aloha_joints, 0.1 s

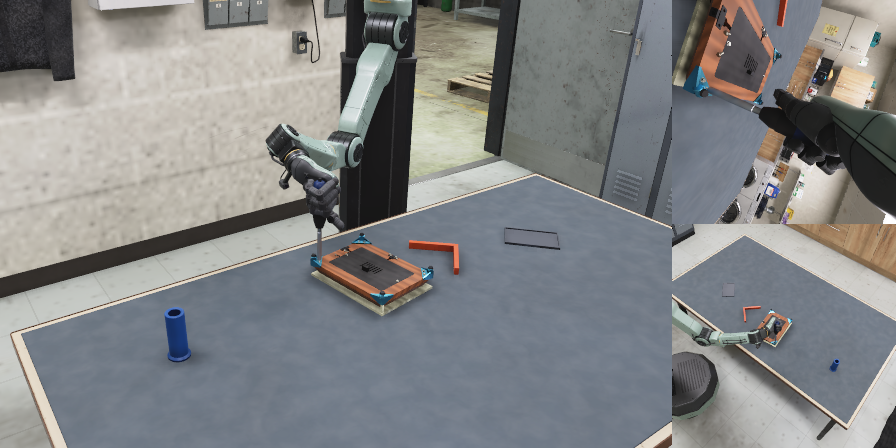R joints 33 35 82 57 -74 -132, 796 -245 189, 90 -21 -37, 20 98 -7, 0, tips 81 114 94, 28 40 87, 7 36 71, -16 37 60. Torso joints 537. Base. Camera 2132 -265 836, -90 5 -44, 5 100 1
[0.571, 0.607, 1.438, 0.993, -1.294, -2.310, 0.00, 0.081, 0.114, 0.094, 0.028, 0.040, 0.087, 0.007, 0.036, 0.071, -0.016, 0.037, 0.060, 0.537, 0.000, 0.000, 0.000]

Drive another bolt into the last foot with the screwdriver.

[0.570, 0.610, 1.436, 0.987, -1.300, -2.302, 0.00, 0.079, 0.115, 0.096, 0.028, 0.041, 0.080, 0.007, 0.041, 0.069, -0.016, 0.039, 0.058, 0.537, 0.000, 0.000, 0.000]
